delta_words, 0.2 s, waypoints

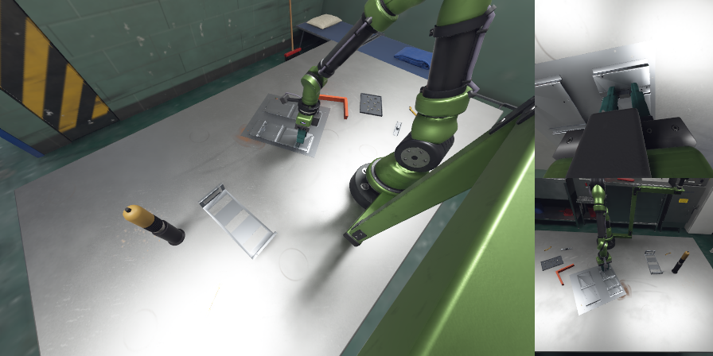R 133 504 498, 1 100 0, -37 0 -93, 27. Camera 531, 0 85 52, 100 0 0

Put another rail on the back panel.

R up 2 tipaway 0
